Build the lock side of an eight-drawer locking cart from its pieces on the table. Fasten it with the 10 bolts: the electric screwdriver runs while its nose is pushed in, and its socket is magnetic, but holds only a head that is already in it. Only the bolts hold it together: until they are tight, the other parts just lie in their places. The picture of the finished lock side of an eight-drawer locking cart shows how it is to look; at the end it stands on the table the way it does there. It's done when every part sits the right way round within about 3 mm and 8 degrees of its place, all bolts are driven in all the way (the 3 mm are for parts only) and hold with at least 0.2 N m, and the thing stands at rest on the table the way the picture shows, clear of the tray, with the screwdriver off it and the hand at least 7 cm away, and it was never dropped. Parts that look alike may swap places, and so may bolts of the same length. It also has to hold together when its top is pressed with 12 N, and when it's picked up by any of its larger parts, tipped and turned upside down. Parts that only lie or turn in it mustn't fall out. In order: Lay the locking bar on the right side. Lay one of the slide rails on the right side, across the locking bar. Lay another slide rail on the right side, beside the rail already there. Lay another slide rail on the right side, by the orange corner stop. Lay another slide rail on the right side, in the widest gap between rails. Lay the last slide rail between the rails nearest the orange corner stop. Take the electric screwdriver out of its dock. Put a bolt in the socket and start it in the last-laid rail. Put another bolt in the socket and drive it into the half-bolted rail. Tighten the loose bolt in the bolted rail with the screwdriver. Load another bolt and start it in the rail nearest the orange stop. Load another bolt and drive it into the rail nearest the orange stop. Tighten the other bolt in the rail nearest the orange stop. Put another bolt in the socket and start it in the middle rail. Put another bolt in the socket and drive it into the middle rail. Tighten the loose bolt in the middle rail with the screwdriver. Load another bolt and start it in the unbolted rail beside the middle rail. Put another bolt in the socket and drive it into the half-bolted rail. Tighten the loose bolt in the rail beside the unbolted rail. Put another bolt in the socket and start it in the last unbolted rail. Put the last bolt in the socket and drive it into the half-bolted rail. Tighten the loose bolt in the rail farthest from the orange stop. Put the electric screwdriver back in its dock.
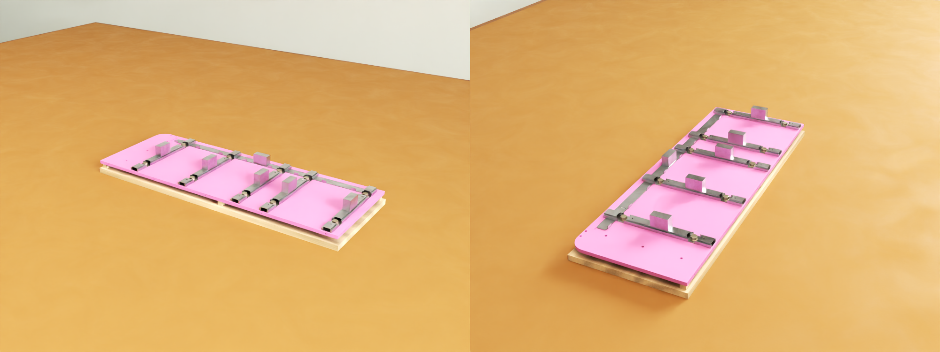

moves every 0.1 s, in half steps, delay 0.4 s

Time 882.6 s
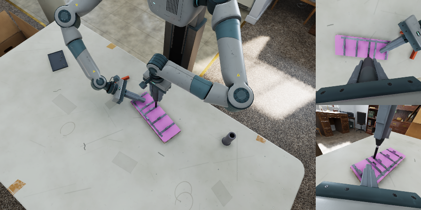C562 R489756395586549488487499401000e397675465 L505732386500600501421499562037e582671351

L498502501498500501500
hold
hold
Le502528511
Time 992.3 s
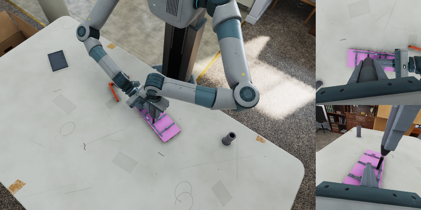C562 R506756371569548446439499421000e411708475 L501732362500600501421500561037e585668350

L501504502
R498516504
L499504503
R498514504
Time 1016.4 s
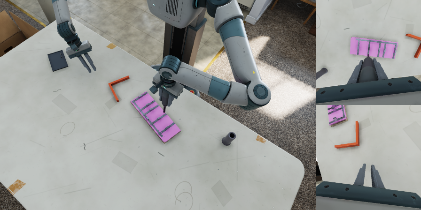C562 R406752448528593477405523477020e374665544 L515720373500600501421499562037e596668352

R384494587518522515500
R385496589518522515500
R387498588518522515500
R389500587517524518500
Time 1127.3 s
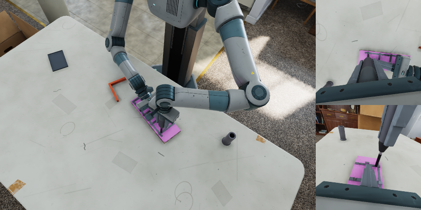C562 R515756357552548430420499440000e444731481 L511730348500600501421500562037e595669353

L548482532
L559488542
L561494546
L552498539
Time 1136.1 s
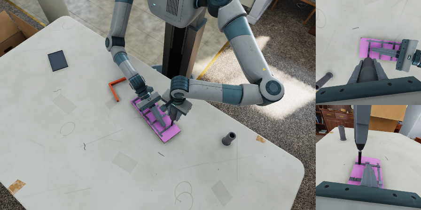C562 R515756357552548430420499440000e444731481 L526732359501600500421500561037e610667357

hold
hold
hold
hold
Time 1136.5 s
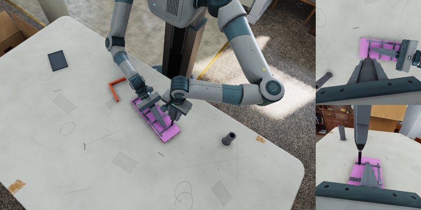C562 R515756357552548430420499440000e444731481 L526732359501600500421500561037e610667357

hold
hold
hold
Le500542512
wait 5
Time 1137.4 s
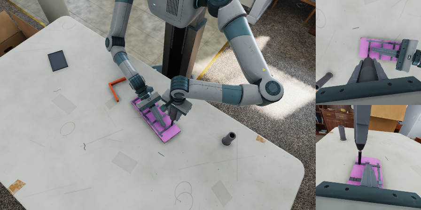C562 R515756357552548430420499440000e444732481 L526732359501600500421500561037e609671358

R499516503 L499502503
L499498503
L499492503
L499490503
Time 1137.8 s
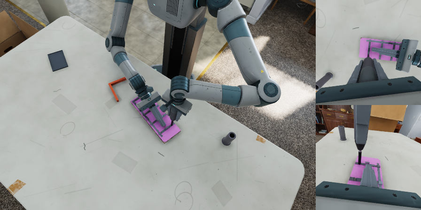C562 R515756357552548430420499440000e444732481 L526732359501600501421500561037e609672358

L499488503
L499488503
L499486503
hold
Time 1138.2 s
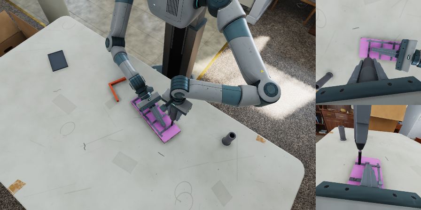C562 R515756356552548430420499440000e444732481 L526731359501600500421500561037e609672358

hold
hold
hold
hold
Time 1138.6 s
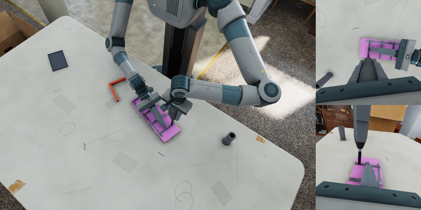C562 R515756356552548430420499440000e444732481 L526730359500600501421500562037e609672358

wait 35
L499494503
R499514505 L499484503
R499508505 L499470503
R499492505 L499448503
R495472507 L500436504
R486454520 L500442504
R473440534 L500458504
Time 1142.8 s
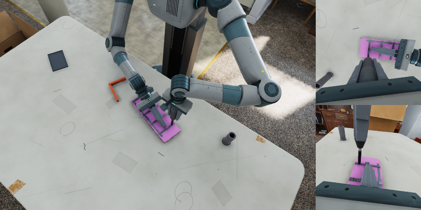C562 R515756356552548430420499440000e444732481 L526729359500600501421500562037e609671358

R458444552 L500476504
R445450561500498500500
R430460563
R420464565500496500500
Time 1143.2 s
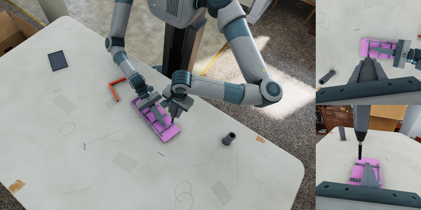C562 R514752358552550430420499440000e442731481 L526721359500600501421500561037e609668356

R407468567500494500500
R399466572500492500500 L499496503
R394468573501492502500
R391468572501492502500
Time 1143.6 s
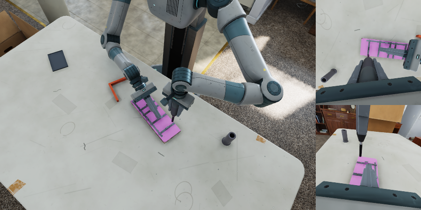C562 R505745367552550431420499440000e432730489 L526720359500600501421500562037e609667356

R390468570500492500500
R388468569500492500500
R389468571
R386468570500494500500
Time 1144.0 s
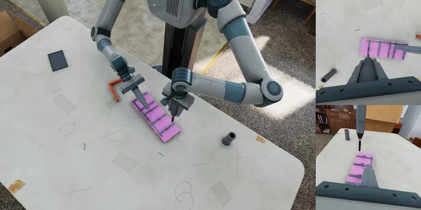C562 R489740378554551433423499437000e416725500 L526720359500600501421500562037e609667356

R388466574500492500500e420430578
R388466574501492502500
R386464575501492502500
R386464575502492499500
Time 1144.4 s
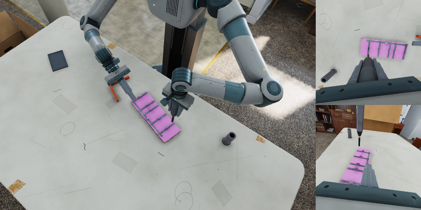C562 R471735389556551435425498434000e402716512 L526720359500600501421500562037e609667356

R388466574502492499500
R387466572
R387468572500494500500
R386468575500494500500
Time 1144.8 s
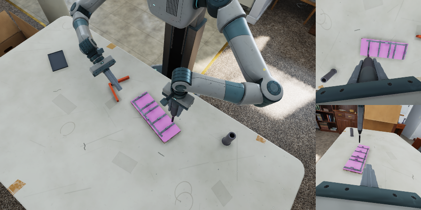C562 R453730400558552437428498431000e391704526 L525720359500600501421500562037e609667356

R386468575500492500500
R385468573500492500500
R386468570500492500500
R389468571501492502500
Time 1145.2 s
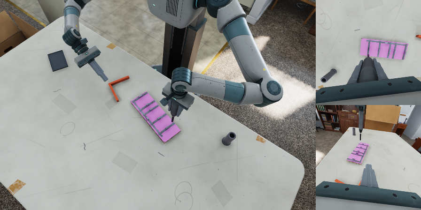C562 R433725413561552440430499428000e385695538 L525720359500600501421500562037e609667356

R389466571501492502500
R387466572
R389466571500494500500
R390468570500494500500
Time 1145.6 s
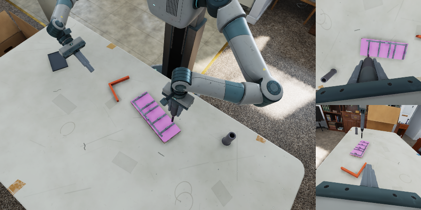C562 R416721423563553443433499426000e383688547 L525720359500600501421500562037e609667356

R396470567500492500500
R408474560
R427478546
R450484533501496502500
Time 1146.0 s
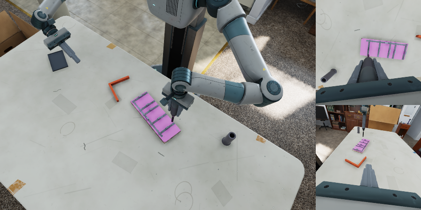C562 R398716434564553445436499424000e381681553 L525720359500600501421500562037e609667356

R472490519
hold
hold
hold
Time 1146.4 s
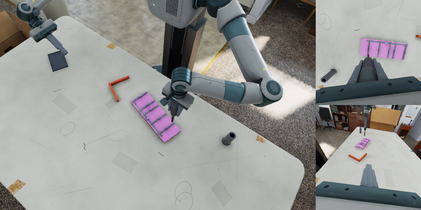C562 R382711444566553447438499421000e380678554 L525720359500600501421500562037e609667356

hold
hold
hold
hold
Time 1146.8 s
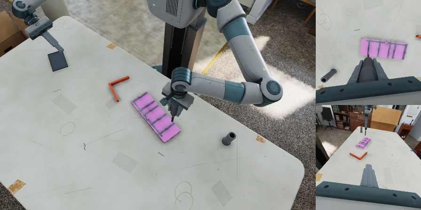C562 R381711445566554448439499421000e380677553 L525720359500600501421500562037e609667356

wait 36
R504498502500500500540
R504498502500500500540 L509490499
R504498502500500500540 L520482498
R501498502500500500540 L536464491
R501498502500500500540 L556448484
R501498502500500500540 L575430478
R503498501500500500540 L592422472500498500500
R503498501500500500529 L603422471500492500500
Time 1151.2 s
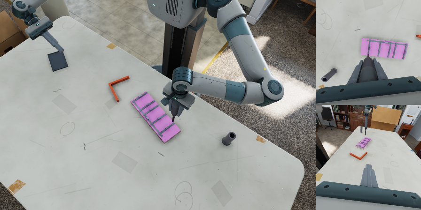C562 R381711445566554448439499421000e380677553 L527718359500600501421500562037e611666357

L611432468500482500500
L619450466502468499500
L624466463502454499500
L629478463500444500500
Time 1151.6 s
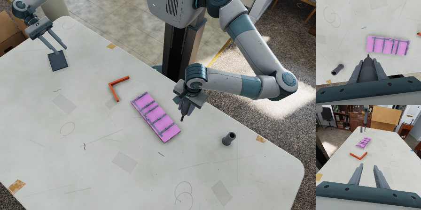C562 R381711445567554448439499421060e380678553 L543706354500600501420500560037e623657361

L631486459499436498500
L630490462499434498500
L630494462499432498500
L627494464497434499500
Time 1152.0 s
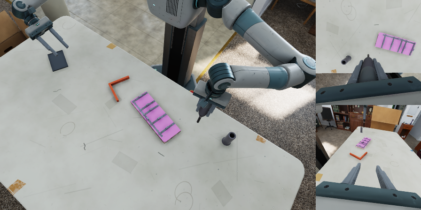C562 R381711445567554448439499421060e380678553 L562701348500600501408499538037e640648371

L620494463497436499500
L605498470499444498500
L588504477499454498500e529472543
L561520486499470498500
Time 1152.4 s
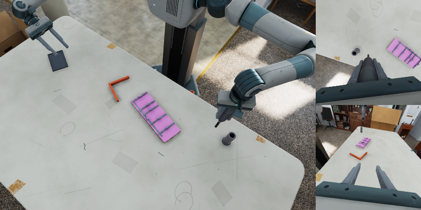C562 R381711445567554448439499421060e380678553 L580700342500600501400500506037e654637384

L537532492500482500500
L518532499
L507522500
L503510501
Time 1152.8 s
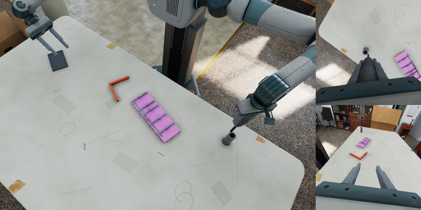C562 R381711445567554448439499421060e380678553 L595702337500600501402500479037e660631393

hold
hold
hold
L500494504
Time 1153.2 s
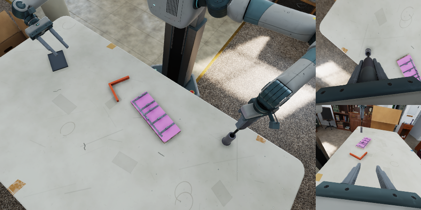C562 R381711444567554448439499421060e380678553 L597707336500600501403500475037e660630393

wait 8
L501500502
L502504503
L502516503
L503528505498500501500
L503540505
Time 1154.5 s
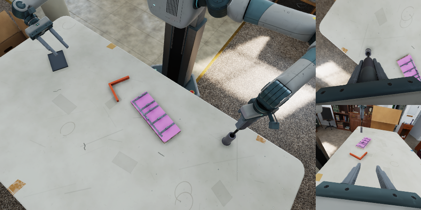C562 R381711445567554448439499421060e380678553 L598707337500600501403500476037e660630393

L503548505
L502558503
L499566503
L499572503
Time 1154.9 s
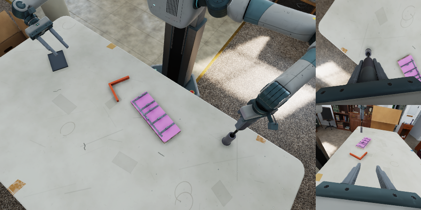C562 R381711445567554448439499421060e380678553 L598710337500600501403500476037e660630393

L499572503
L500564504
L501550502
L501536502
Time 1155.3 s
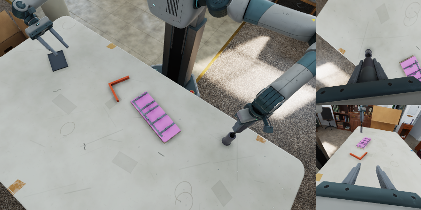C562 R381711445567554448439499421060e380678553 L598721337499600501403499475037e659632392

L501522502
L501514502
L501508502
hold
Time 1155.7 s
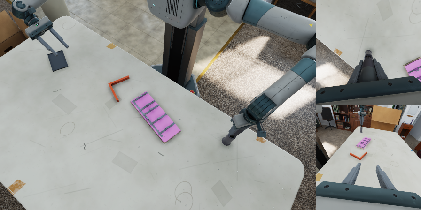C562 R381711444567554448439499421060e380678553 L598731337499600501403499475037e658634390

hold
hold
hold
hold
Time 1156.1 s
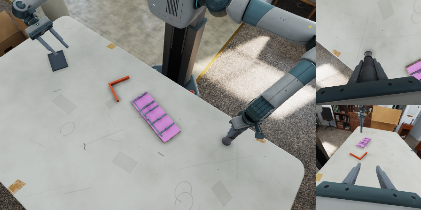C562 R381711445567554448439499421060e380678553 L598734337499600500403499475037e658634389

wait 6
L502504503500500500533
hold
hold
hold
hold
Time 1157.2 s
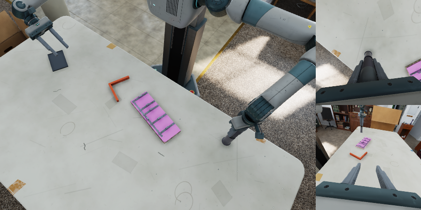C562 R381711445567554448439499421060e380678553 L598734337499600500403499475049e658634389

hold
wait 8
L501492502
L501482502
L501466502
